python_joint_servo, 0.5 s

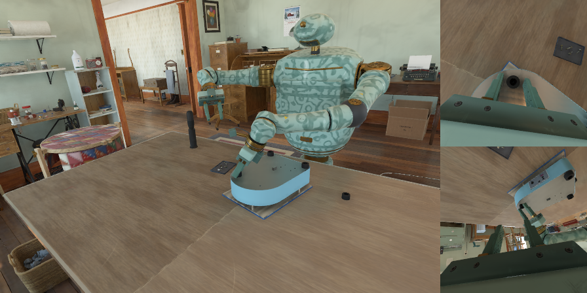R joints 98 75 -78 119 115 -62 9, 521 -251 262, 46 54 -71, -76 65 0, 44. L joints 87 4 -79 56 107 -75 -9, 627 -65 105, 12 -48 -87, -97 -24 0, 42. Torso joints 253. Base. Camera 1293 436 535, -70 -61 -37, -63 77 -8
right.servo_j([1.705, 1.317, -1.367, 2.070, 2.011, -1.084, 0.160])
right.gripper.move(0.044)
left.servo_j([1.510, 0.078, -1.372, 0.974, 1.869, -1.305, -0.149])
left.gripper.move(0.042)
torso.move(0.253)
base.move(0.000, 0.000, 0.000)

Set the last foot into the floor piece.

right.servo_j([1.705, 1.317, -1.367, 2.070, 2.010, -1.084, 0.161])
left.servo_j([1.573, 0.150, -1.361, 1.103, 1.921, -1.389, -0.042])
left.gripper.move(0.046)
